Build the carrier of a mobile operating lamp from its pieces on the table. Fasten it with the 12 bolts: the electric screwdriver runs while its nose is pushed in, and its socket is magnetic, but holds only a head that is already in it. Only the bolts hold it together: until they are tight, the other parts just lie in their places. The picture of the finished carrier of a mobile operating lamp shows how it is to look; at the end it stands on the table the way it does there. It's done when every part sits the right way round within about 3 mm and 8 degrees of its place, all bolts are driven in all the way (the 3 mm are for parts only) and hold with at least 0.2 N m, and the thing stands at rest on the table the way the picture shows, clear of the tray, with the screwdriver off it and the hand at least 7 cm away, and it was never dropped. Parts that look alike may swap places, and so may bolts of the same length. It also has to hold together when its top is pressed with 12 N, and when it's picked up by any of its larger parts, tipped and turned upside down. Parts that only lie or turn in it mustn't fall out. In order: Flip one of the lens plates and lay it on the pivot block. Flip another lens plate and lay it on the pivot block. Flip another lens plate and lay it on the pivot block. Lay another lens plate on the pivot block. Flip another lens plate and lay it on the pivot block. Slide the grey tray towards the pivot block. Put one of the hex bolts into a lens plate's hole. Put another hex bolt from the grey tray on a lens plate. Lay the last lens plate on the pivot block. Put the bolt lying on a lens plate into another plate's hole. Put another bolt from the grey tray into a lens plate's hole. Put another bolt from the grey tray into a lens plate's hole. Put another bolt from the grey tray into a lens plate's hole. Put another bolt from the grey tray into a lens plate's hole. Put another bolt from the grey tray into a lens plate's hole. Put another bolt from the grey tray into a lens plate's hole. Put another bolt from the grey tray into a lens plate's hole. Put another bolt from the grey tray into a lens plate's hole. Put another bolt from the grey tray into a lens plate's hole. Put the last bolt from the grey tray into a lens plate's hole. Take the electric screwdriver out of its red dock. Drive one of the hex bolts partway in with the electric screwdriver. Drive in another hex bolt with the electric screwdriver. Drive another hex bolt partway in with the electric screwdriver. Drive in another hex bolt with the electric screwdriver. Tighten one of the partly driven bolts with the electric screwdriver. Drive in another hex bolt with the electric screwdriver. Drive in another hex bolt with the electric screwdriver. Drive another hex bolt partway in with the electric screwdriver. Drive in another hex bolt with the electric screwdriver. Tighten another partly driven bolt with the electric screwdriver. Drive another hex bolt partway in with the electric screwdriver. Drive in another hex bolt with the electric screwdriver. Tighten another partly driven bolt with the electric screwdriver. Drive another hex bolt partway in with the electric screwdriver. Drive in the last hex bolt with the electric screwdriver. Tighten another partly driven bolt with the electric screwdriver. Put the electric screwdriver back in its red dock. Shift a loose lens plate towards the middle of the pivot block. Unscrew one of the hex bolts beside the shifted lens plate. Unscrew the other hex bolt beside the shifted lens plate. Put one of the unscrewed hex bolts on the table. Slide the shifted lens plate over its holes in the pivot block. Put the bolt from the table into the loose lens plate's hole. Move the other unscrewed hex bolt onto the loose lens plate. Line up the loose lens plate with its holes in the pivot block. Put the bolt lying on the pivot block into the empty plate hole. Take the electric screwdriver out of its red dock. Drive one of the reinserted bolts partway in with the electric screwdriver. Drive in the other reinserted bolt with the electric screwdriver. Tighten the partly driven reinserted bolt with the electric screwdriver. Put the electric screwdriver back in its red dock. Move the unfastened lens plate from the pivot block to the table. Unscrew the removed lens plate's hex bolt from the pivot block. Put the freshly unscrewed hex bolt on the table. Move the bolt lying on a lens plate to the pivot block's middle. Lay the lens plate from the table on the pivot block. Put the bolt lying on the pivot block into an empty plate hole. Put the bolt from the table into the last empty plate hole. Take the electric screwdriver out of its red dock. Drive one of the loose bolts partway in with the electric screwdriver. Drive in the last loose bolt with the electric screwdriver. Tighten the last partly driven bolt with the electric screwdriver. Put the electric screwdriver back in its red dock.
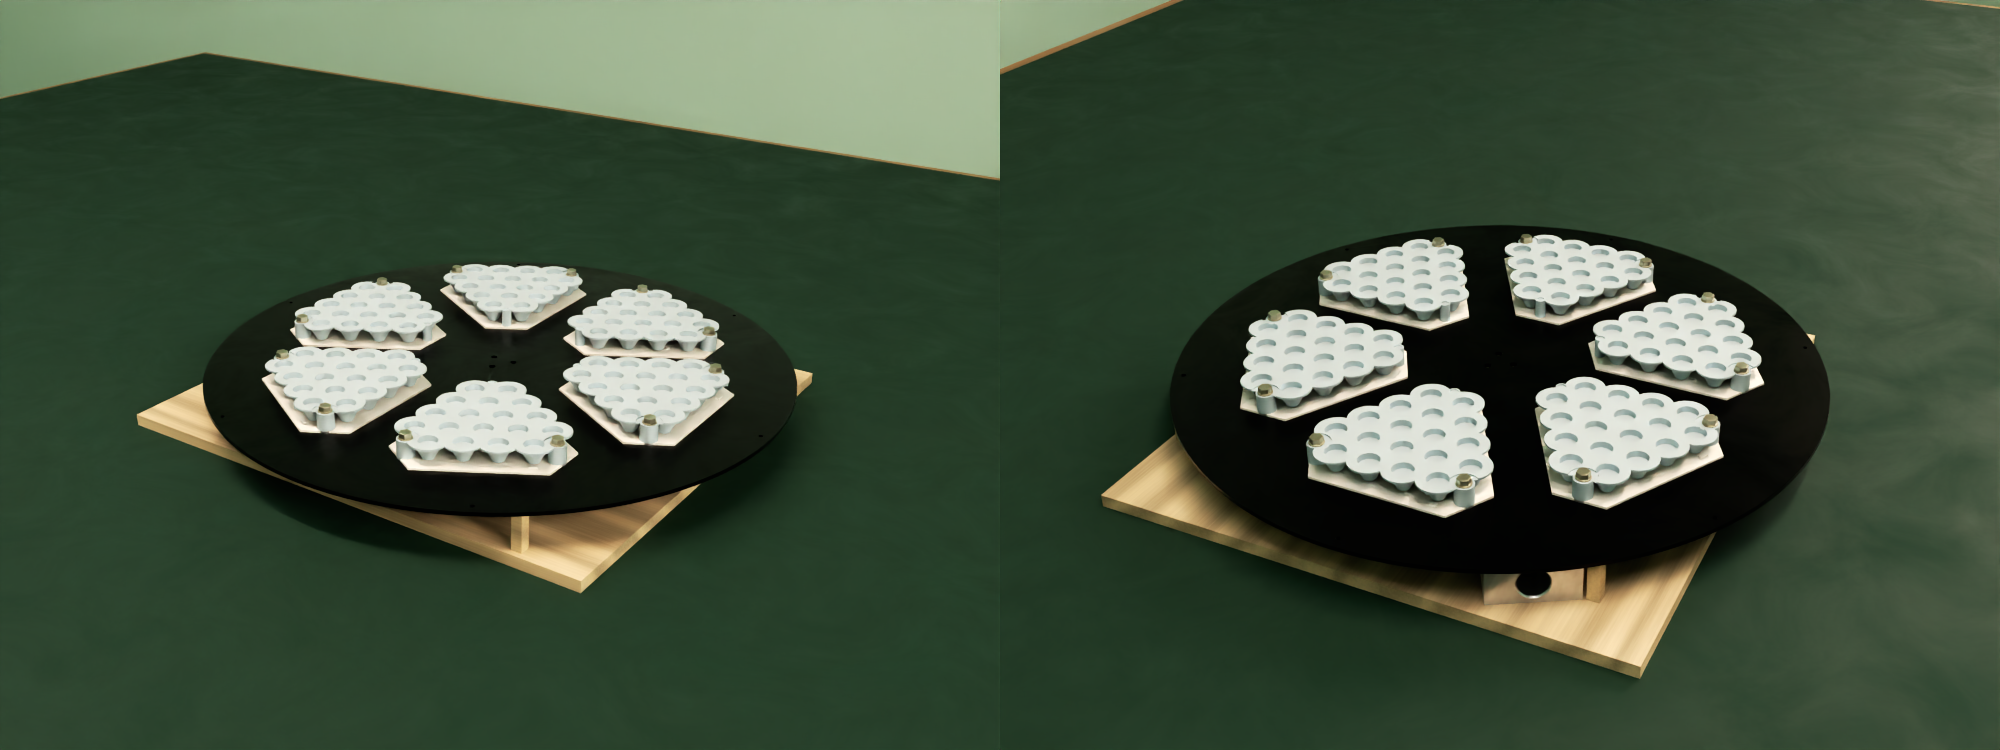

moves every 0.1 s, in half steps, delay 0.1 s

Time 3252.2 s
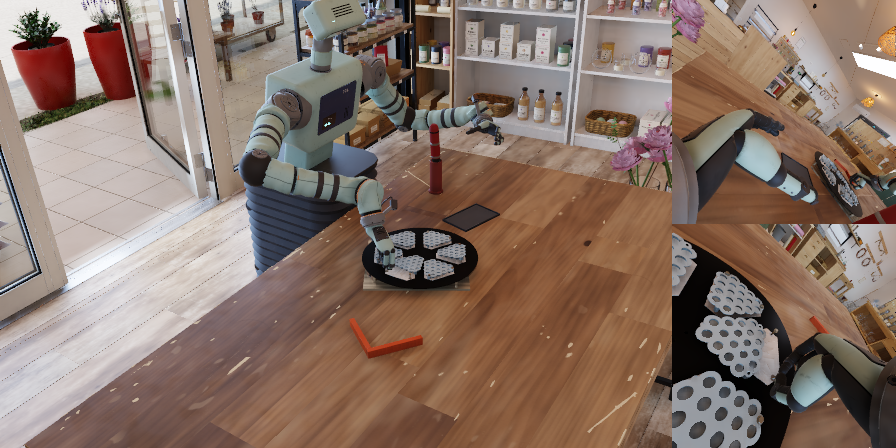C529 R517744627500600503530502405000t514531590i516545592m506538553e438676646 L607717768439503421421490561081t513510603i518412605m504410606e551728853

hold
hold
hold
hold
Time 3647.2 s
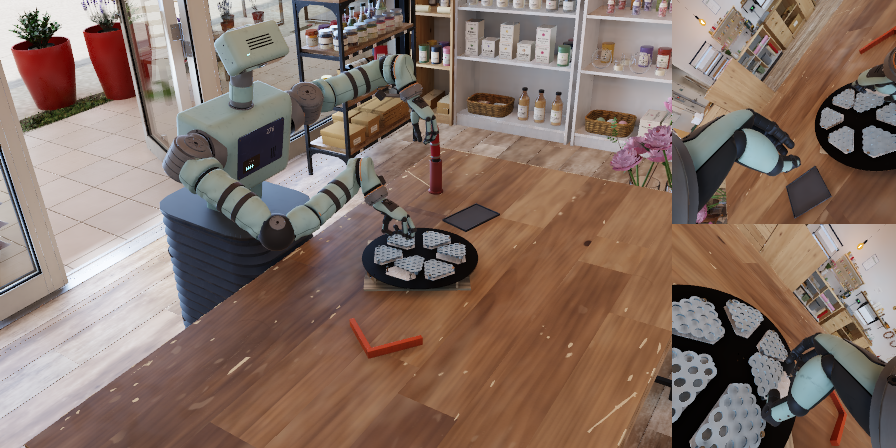C529 R526731635506600494573491432022t513515591i514562592m505537562e446703606 L552681692500600501432500574010t513473605i518449605m503450605e527655784

R488500402506514503500i501495500 L523494561
R490502404506516503500i501497500e474484464 L514496543
R490504404504516504500t500499500i500499500 L507496524
R488500405504514501500t500497499i501494498m500500499 L501496510
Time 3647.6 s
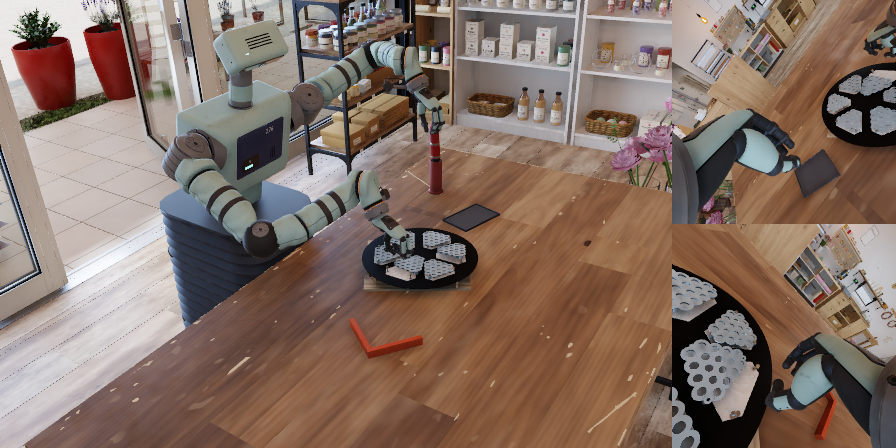C529 R523731613502600497565497424009t514525591i515555592m505537562e439701598 L557680704500600501432499574010t513473605i518449605m503450605e518647792

R485500405504514501500t501504496i502489495m500500497
R481502406504514501500t502512494i503485492
R481502421503510503500t501512495i501490495m500500497
R486498443501508501500t500498502i498509504m500500502
